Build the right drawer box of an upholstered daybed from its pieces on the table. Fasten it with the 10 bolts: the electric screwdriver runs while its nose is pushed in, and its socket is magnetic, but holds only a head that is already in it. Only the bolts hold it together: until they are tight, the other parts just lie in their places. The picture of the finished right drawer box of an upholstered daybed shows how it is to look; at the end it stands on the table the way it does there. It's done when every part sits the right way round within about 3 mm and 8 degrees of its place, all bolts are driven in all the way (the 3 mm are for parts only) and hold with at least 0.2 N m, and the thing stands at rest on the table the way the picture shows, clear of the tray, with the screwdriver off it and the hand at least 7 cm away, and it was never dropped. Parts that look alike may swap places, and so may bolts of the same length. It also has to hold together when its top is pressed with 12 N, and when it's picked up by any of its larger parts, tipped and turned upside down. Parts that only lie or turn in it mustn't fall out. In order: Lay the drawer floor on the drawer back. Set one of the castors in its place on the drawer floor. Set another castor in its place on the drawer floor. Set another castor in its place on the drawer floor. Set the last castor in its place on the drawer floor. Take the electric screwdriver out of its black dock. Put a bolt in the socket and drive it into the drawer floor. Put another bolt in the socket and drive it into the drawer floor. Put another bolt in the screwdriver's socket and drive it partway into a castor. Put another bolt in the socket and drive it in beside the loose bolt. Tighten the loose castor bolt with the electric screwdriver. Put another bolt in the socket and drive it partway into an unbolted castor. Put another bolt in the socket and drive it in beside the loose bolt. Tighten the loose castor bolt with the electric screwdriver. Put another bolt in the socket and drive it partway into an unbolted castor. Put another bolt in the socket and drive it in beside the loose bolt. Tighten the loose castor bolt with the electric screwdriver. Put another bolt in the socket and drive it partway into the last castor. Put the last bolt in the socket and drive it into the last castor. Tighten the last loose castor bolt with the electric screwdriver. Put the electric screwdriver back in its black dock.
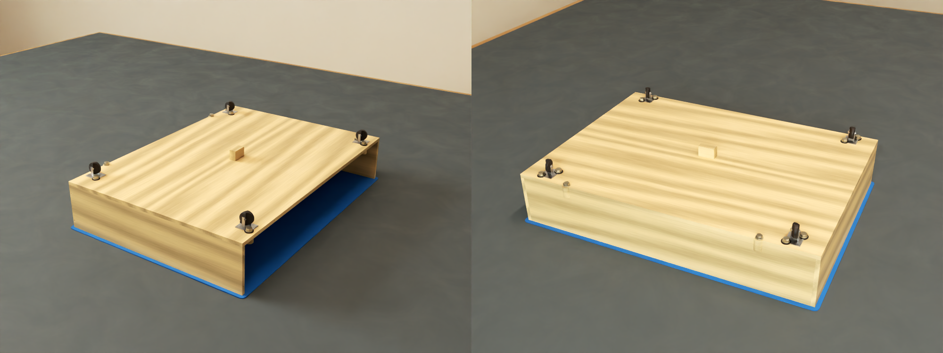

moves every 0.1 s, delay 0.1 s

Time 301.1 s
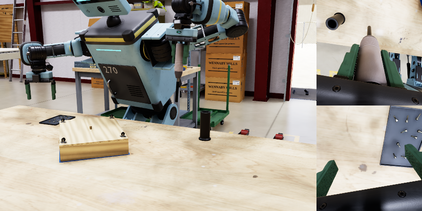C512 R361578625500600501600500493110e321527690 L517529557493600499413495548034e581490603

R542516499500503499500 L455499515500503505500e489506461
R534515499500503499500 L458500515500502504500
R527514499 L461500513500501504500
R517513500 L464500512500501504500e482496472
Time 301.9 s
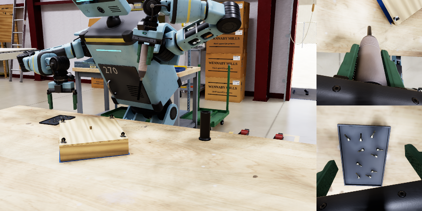C512 R383589625501600500599499488110e326536675 L483530569484599500416486553034e568483579

L453499515500502504500
L451498515501502505500
L452498515500502505500
L453499514500503505500e455475489
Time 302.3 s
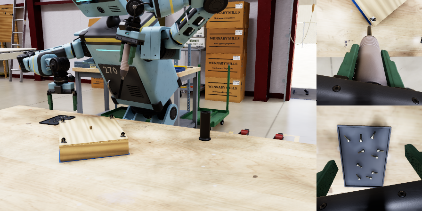C512 R383590625500600500599500487110e326536675 L463530575478598501419482555034e551464578

L452498515500503505500e456488479
L452497515500502505500e455495476
L452497516500502505500e454499478
R500500500 L452498517500502505500e453503479
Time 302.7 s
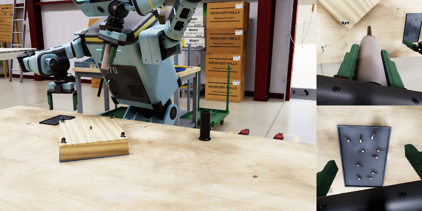C512 R383590625500600500599500487110e326536676 L443529582473596501422477558034e531456571

L454500516501502505500e454505481
L457500514501502504500e456511480
L468503509500502503500e465519478
L482507504e478521480
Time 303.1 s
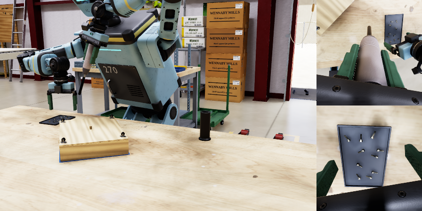C512 R383590625500600500599500487110e326536676 L423530589467595503425473560034e511458562

L493505502e490514487
L498501501
hold
hold
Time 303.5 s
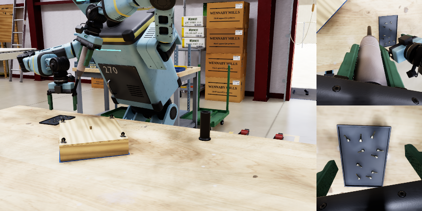C512 R383590624501600500599500487110e326536675 L418532591466594503426472561034e504464556

hold
hold
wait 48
R500500500500501500460
R499500499500505500460
